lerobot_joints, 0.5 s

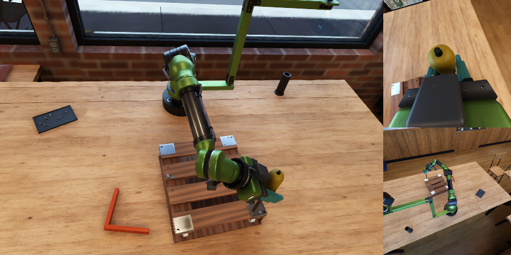R joints 14 52 28 55 8 88 -120, 563 168 222, 1 81 -58, 100 -2 -1, 40. Camera 837 -120 778, -66 14 -74, 12 99 8
{"j1.pos": 13.8, "j2.pos": 51.5, "j3.pos": 27.8, "j4.pos": 55.2, "j5.pos": 8.1, "j6.pos": 88.4, "j7.pos": -120.0, "grip.pos": 43}

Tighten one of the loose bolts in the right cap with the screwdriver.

{"j1.pos": 13.1, "j2.pos": 53.0, "j3.pos": 27.8, "j4.pos": 52.6, "j5.pos": 6.8, "j6.pos": 90.4, "j7.pos": -120.6, "grip.pos": 26}
